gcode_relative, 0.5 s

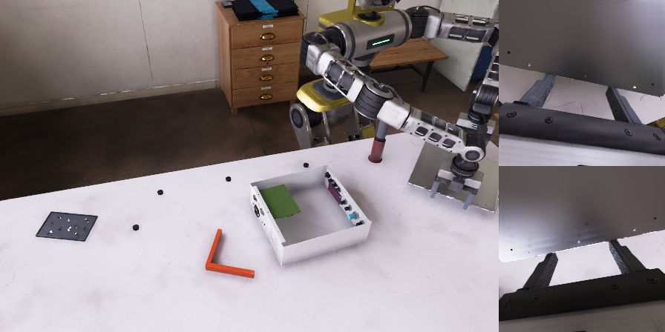R 564 -63 804, -4 6 -100, 86 50 -1, 84. L 422 183 803, 3 -6 -100, -86 -50 1, 84. Base. Camera 1049 -1041 1710, -66 38 -65, 50 87 0

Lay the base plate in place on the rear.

T1 G91 G1 X0.7 Y0.5 Z54.5
T2 G91 G1 X0.4 Y-0.8 Z55.3
